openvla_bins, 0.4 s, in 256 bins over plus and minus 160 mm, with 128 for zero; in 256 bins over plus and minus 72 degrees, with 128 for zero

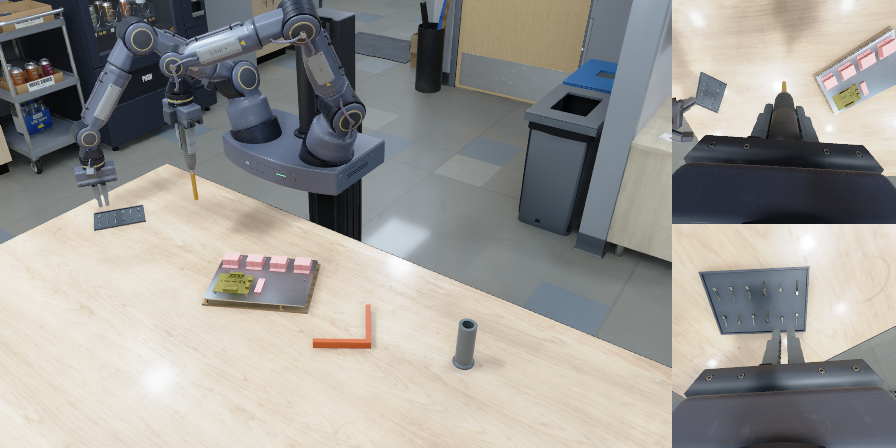R -705 -67 1891, 2 84 55, -93 22 -29, 8. L -383 -200 1612, 1 84 54, 68 39 -62, 31. Base. Camera 1007, -2 -84 -54

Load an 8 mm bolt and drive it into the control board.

129 132 130 129 130 130 21 128 128 128 128 128 128 0 128 128 128
